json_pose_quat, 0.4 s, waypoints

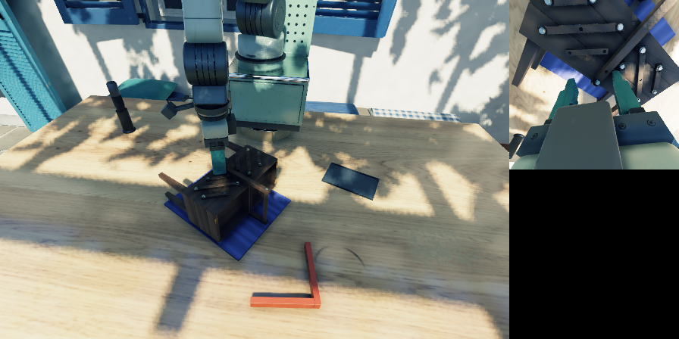R 384 -83 136, 0 0 -100, 94 34 0, 56. Camera 816 61 502, -74 -9 -66, -14 99 1
{"arm": {"position": [0.384, -0.083, 0.136], "rotation": [0.001, 0.576, 0.817, -0.001], "gripper": 0.056}}

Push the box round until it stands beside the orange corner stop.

{"arm": {"position": [0.385, -0.082, 0.131]}}
